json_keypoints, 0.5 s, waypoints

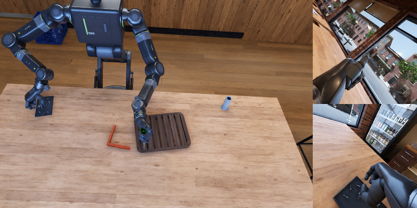R 457 -343 797, 23 3 -97, 55 -83 10, 4, tips 18 33 106, 18 61 108, 6 43 74, -10 40 66, -22 39 59. L 742 282 981, 90 -44 7, -42 -90 -14, 0, tips 66 -94 79, 21 -40 74, 5 -37 73, -11 -31 68, -28 -41 74. Base. Camera 1212 330 1881, -61 3 -79, -2 100 6
{"right": {"points": [429.6, -347.1, 913.6, 450.5, -333.4, 795.6, 463.6, -353.3, 798.0], "thumb": [17.9, 33.0, 106.2], "index": [18.1, 60.7, 108.0], "middle": [6.3, 43.2, 74.5], "ring": [-9.9, 40.4, 66.2], "little": [-21.6, 39.4, 59.0]}, "left": {"points": [633.9, 334.1, 972.5, 737.3, 272.9, 980.0, 745.8, 290.8, 982.8], "thumb": [66.1, -94.1, 79.2], "index": [21.5, -39.5, 74.3], "middle": [5.2, -36.6, 72.6], "ring": [-10.8, -31.3, 67.7], "little": [-28.1, -40.7, 73.7]}, "base": [0.0, 0.0, 0.000]}

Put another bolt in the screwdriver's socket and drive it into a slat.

{"right": {"points": [429.9, -347.1, 913.6, 450.6, -333.1, 795.6, 464.0, -353.1, 798.0], "thumb": [17.9, 32.9, 106.2], "index": [18.3, 60.7, 107.2], "middle": [5.8, 43.7, 72.9], "ring": [-9.9, 40.4, 66.3], "little": [-20.8, 39.7, 57.9]}, "left": {"points": [634.1, 335.5, 972.4, 737.3, 274.2, 981.8, 745.8, 292.1, 984.5], "thumb": [64.0, -95.2, 79.3], "index": [22.0, -41.3, 69.0], "middle": [4.7, -39.1, 67.2], "ring": [-10.9, -33.8, 62.6], "little": [-28.2, -40.7, 72.4]}, "base": [0.0, -0.7, 0.000]}
